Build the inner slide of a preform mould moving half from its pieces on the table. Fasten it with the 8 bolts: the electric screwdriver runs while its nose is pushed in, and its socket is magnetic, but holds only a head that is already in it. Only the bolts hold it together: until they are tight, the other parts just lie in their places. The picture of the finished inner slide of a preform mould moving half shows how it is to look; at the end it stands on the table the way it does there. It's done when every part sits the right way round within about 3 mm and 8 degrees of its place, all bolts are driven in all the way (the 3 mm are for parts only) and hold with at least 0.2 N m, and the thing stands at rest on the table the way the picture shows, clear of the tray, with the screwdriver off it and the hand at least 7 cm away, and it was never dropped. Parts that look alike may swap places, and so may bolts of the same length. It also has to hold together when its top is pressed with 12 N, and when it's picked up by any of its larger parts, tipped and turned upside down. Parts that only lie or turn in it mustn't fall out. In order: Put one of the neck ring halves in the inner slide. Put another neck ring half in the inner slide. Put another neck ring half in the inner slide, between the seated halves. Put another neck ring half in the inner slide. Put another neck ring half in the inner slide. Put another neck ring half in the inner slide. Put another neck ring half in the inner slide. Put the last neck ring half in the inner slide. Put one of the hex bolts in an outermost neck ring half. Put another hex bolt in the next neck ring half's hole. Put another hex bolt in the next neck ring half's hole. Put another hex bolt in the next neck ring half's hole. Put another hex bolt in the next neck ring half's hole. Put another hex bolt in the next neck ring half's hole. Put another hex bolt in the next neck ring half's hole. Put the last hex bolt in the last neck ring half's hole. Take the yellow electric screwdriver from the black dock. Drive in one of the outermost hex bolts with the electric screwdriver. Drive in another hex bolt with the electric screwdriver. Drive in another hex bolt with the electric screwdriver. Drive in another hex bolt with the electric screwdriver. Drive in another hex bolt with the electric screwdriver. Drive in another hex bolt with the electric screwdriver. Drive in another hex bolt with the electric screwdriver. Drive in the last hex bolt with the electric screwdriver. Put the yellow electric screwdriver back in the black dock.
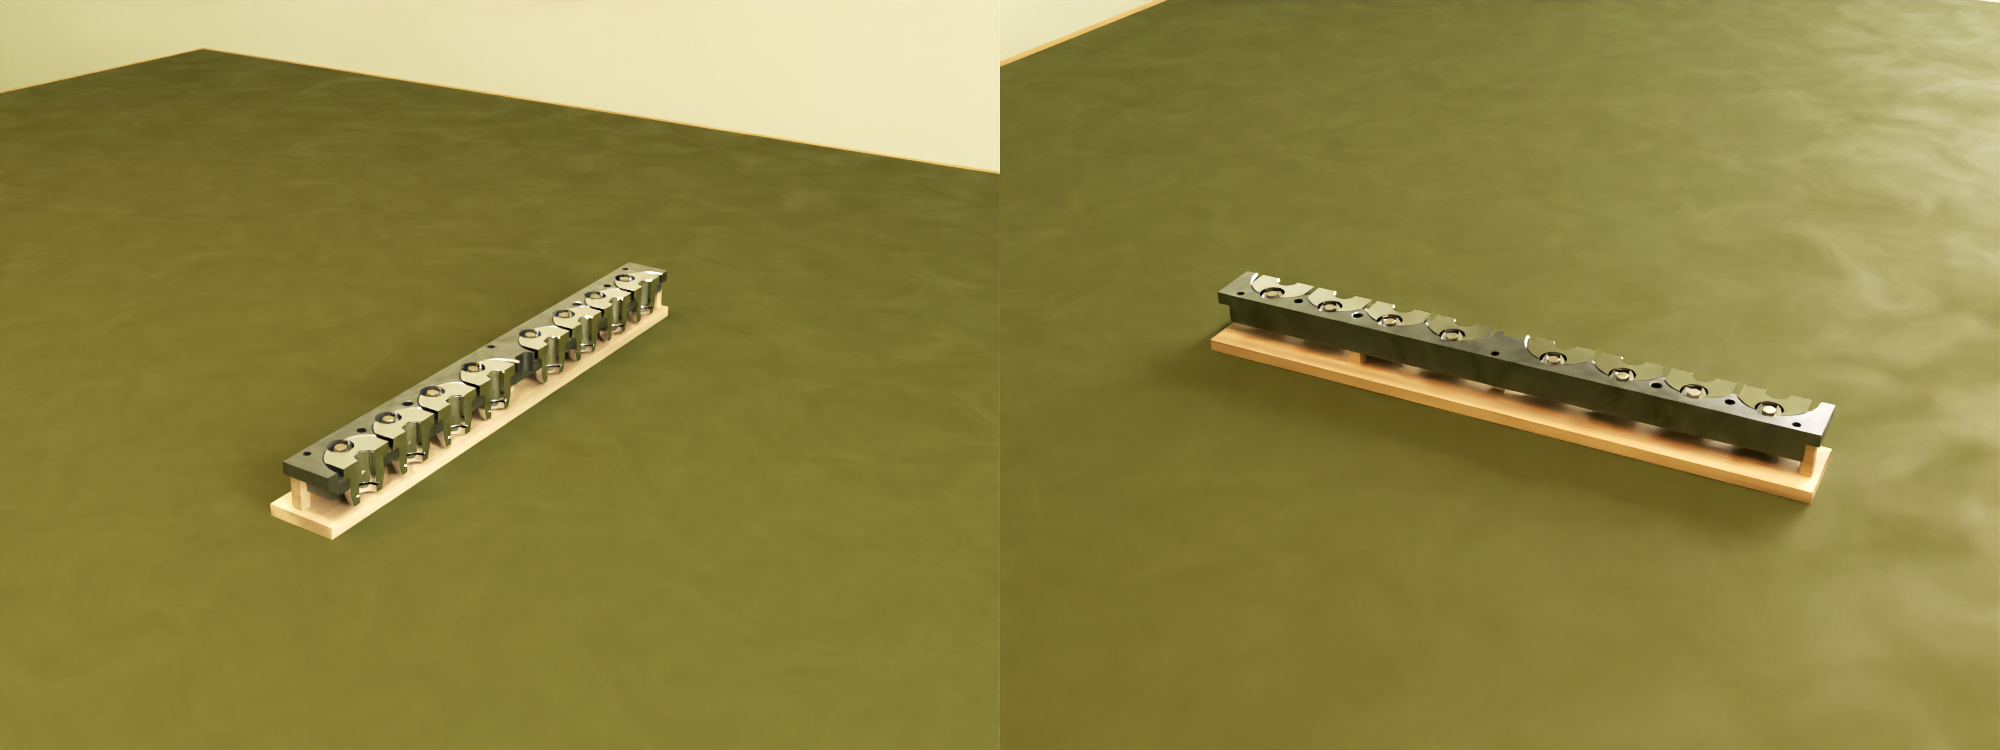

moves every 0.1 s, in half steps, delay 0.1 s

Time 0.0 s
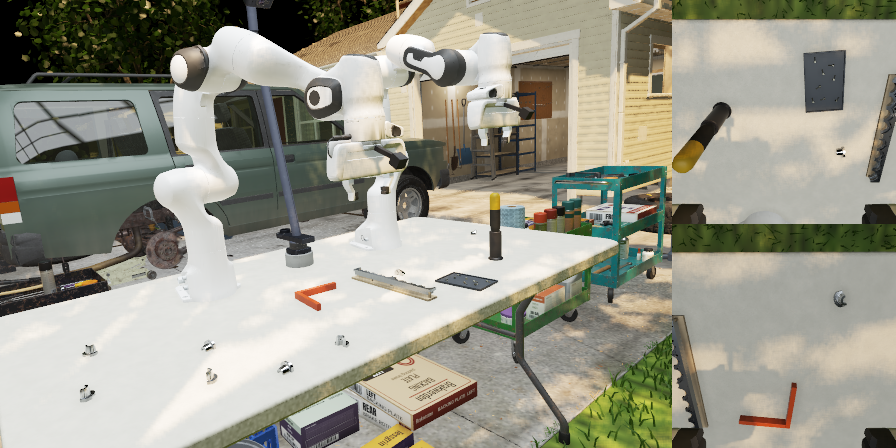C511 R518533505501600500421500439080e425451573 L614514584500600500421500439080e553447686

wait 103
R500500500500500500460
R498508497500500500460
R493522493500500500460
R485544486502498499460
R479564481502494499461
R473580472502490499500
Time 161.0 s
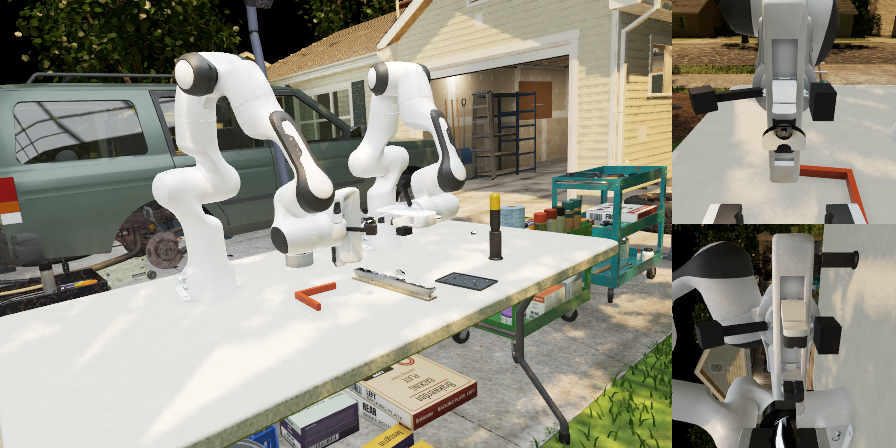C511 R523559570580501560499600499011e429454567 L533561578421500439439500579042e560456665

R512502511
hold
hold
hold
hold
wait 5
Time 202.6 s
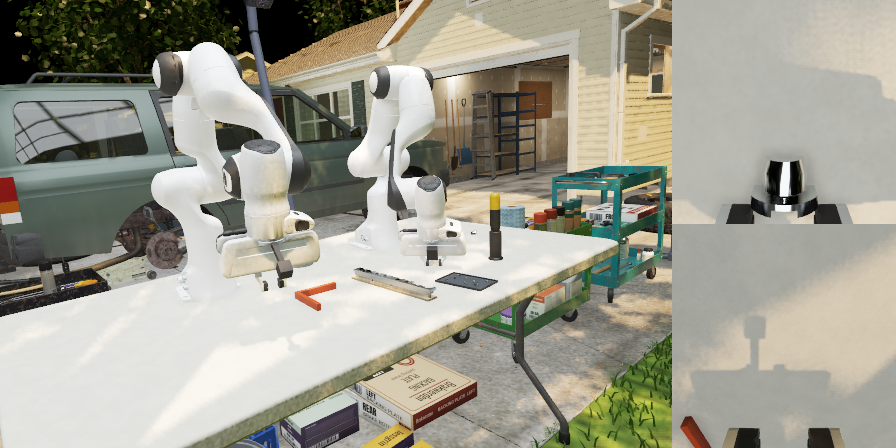C511 R464573481495599513408500461024e420454560 L573605612509594533597500475031e561460659

L494444485504480485500
L491452480503470476500
L489460474503462469500
L489466471502458464500
L484470467501456463500
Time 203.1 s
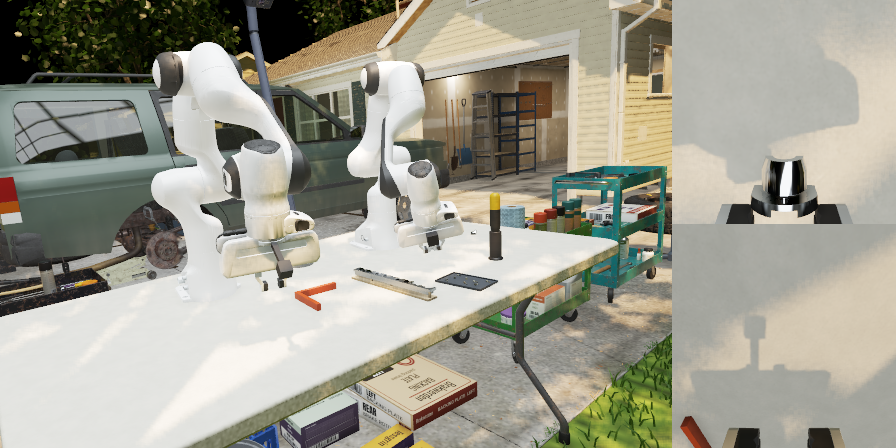C511 R464573481495599513408500461024e420454560 L571592607518591538598481500031e555455665

L483474465500458461500
L482478461497458461500
L481482459496460459500
L480482458493460459500
L480484458492462457500
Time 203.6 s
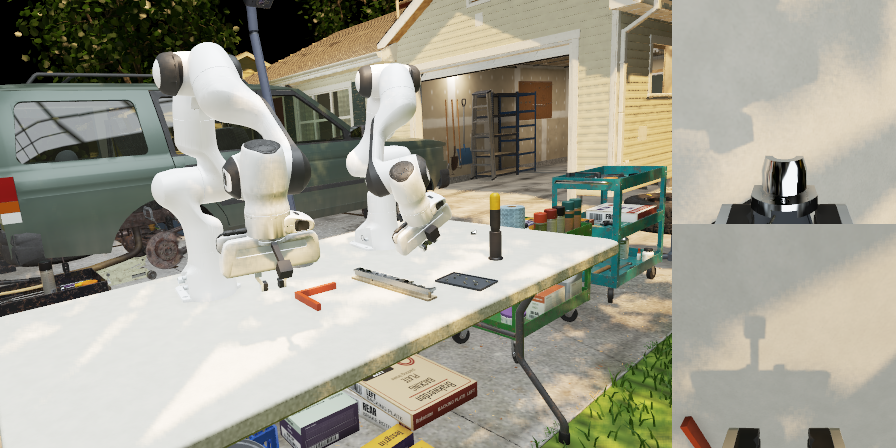C511 R464573481495599512408500461024e420454560 L567586597533583546577449537031e550458659

L481486455490464458500e472524464
L479488453489464456500
L479488453486464456500
L478488452486466456500
L478490452485468454500
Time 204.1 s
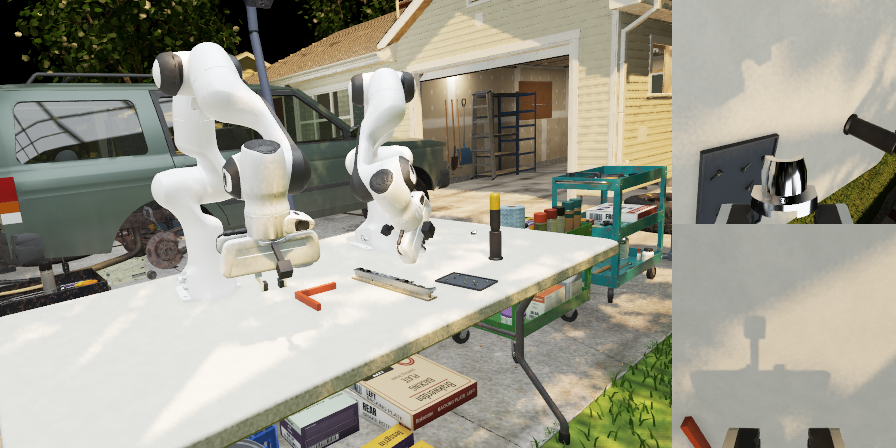C511 R464573481495599512408500461024e420454560 L562582585547572551534432565031e544464650

L478494452482470454500
L479498453482472454500
L481498455482472454500
L483502458479474453500
L484504460477476453500
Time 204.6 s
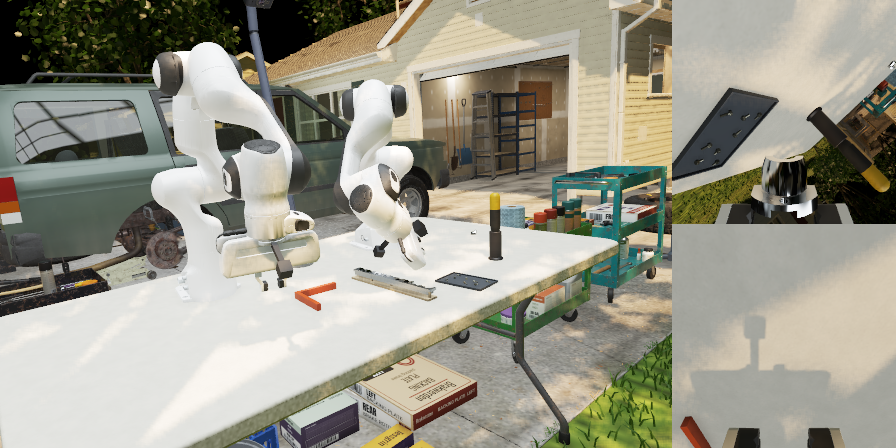C511 R464573481495599512408500461024e420454560 L556581573559559556485440578031e536476639

L484508463477478453500
L485508464476480451500
L484512467476480451500
L485518469475482454500
L488524472477486457500
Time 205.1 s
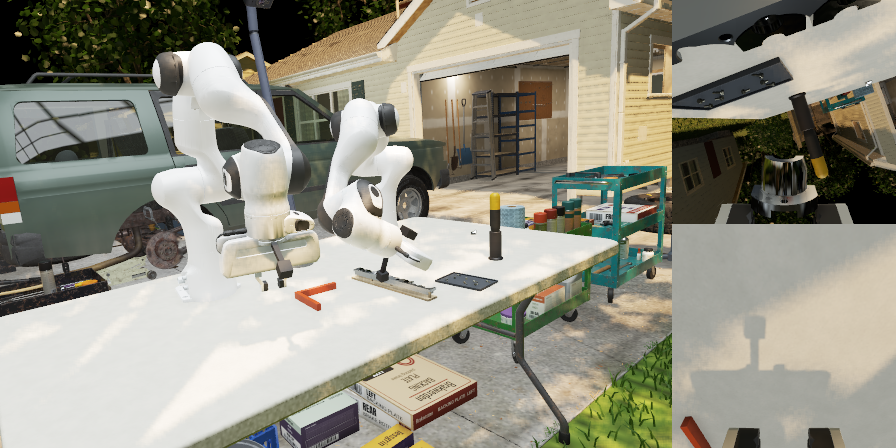C511 R464573481495599512408500461024e420454560 L552583563569544558448474581031e526491631

L491528477480490465500
L494536485487494475500
L496540491491496484500
L499536496
L500526497
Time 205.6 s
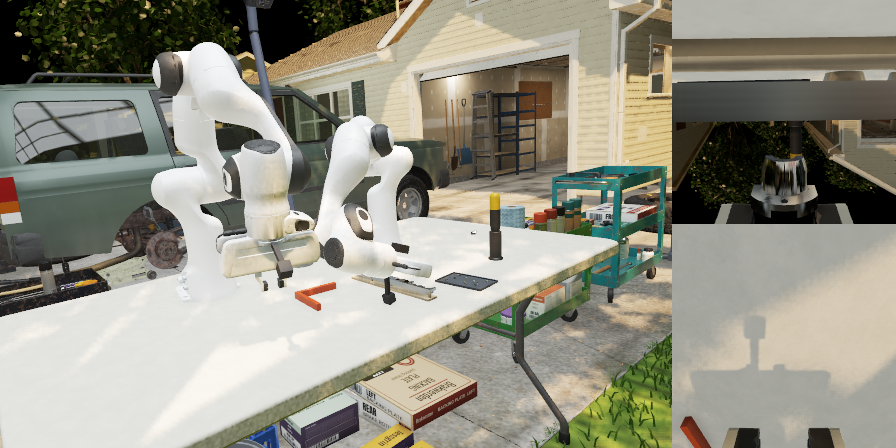C511 R464573481495599512408500461024e420454560 L550591559574534558438499579031e521508626

L500514497
L500506500
L500500500
hold
hold
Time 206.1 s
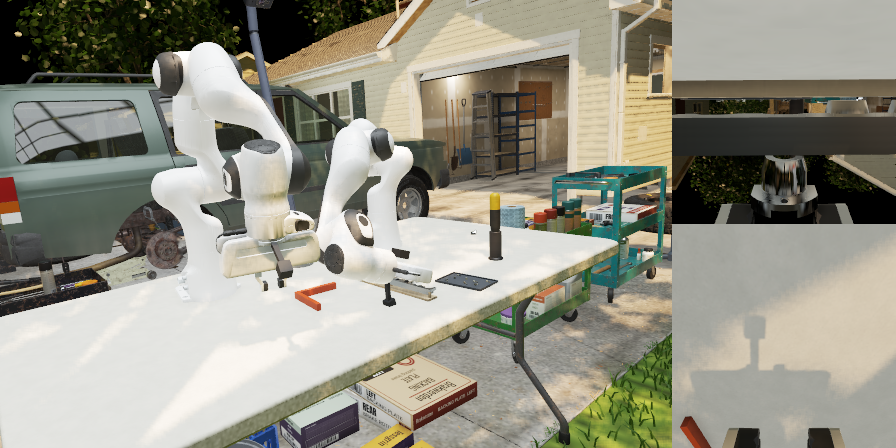C511 R464573481495599513408500461024e420454560 L550594559574534558439499579031e521511626

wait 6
L501500502
L506504505
L511508509
L512518506
L507524503
L503524500
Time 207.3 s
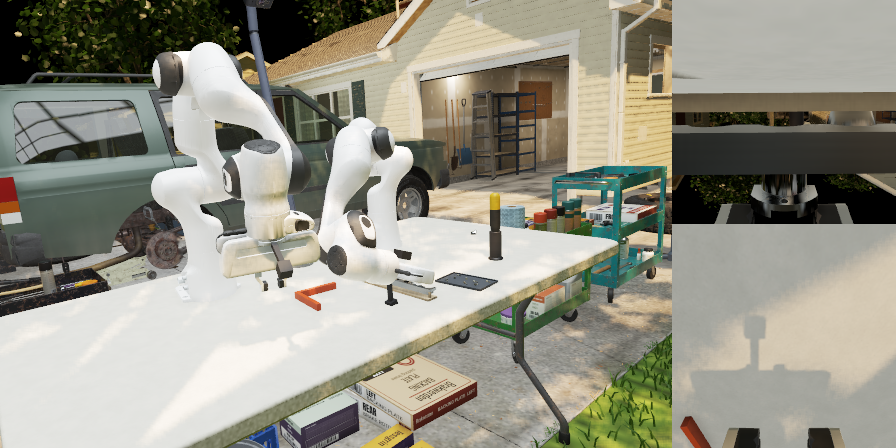C511 R464573481495599513408500461024e420454560 L552596560574534558439499579031e521511626

L500516500
L497510500
L497506500
L496502498
hold
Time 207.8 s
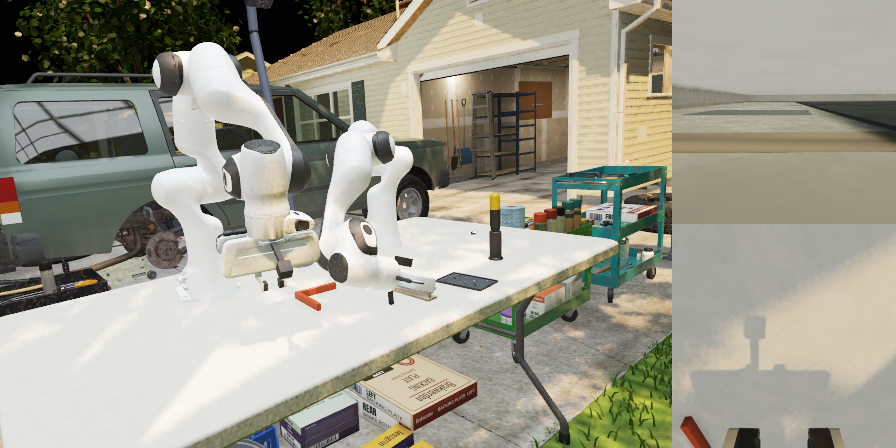C511 R464573481495599512408500461024e420454560 L552600560574534558439499579031e521514625

hold
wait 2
L499500498
hold
L500500500
hold
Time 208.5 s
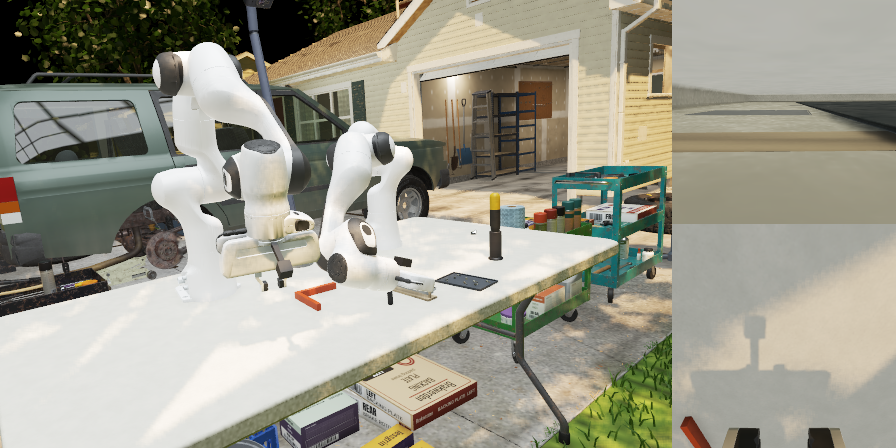C511 R464573481495599513408500461024e420454560 L552600559574534558439499579031e521514625

L500500500499500498515
L500500500499500498507
hold
L500500500500500500495
hold
hold
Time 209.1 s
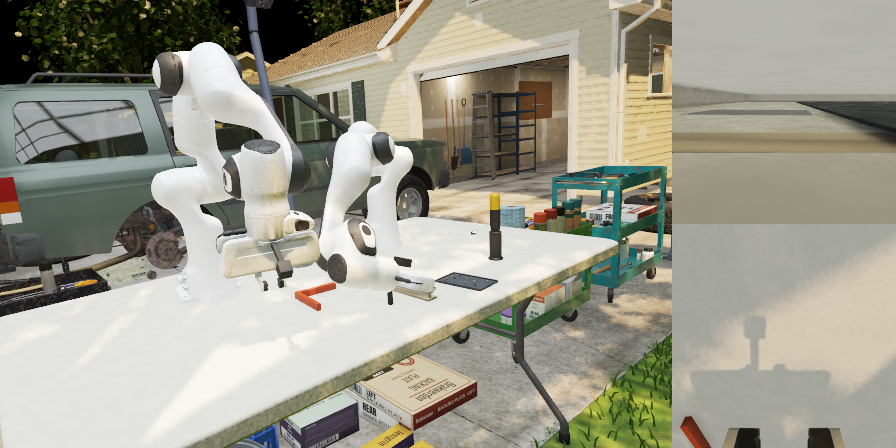C511 R464573481495599513408500461024e420454560 L552600559574534558439500579038e521514625

L500500500500500500497
hold
hold
hold
hold
